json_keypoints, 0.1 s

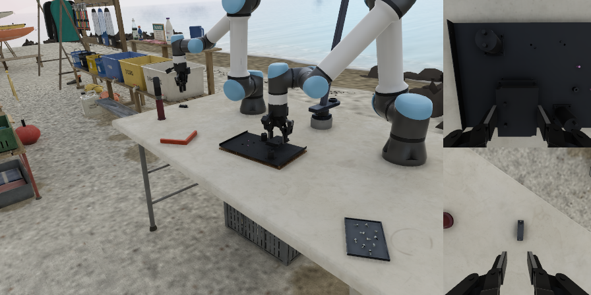R 299 -771 126, 0 0 -100, -84 -55 0, 33. L 346 40 59, -1 0 -100, 15 -99 -1, 58. Camera 1263 897 590, -54 -73 -41, -79 61 -6
{"right": {"points": [298.8, -771.0, 246.1, 321.2, -756.2, 126.2, 276.8, -785.0, 126.0]}, "left": {"points": [347.5, 39.8, 179.3, 352.2, 1.6, 59.1, 340.4, 79.1, 59.6]}}

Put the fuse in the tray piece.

{"right": {"points": [298.4, -783.0, 232.1, 321.6, -770.4, 112.1, 275.8, -796.9, 112.1]}, "left": {"points": [349.2, 40.2, 171.4, 353.6, 6.3, 51.3, 342.9, 74.2, 51.4]}}
